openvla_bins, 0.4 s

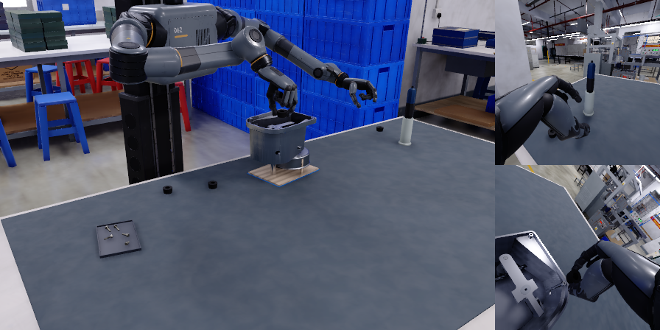R 100 -155 1334, -2 94 34, 90 17 -40, 12, tips 16 26 123, 25 64 125, 6 45 63, -14 43 56. L 475 -250 1821, 21 91 -36, -95 27 15, 29, tips 17 -15 123, 26 -77 124, 6 -44 75, -13 -40 67. Base. Camera 613, 0 -92 -39

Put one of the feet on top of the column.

126 145 134 123 129 127 0 128 128 128 128 128 128 128 128 128 128 128 128 165 143 162 175 105 155 76 128 128 128 128 128 128 128 128 128 128 128 128 128 128 128
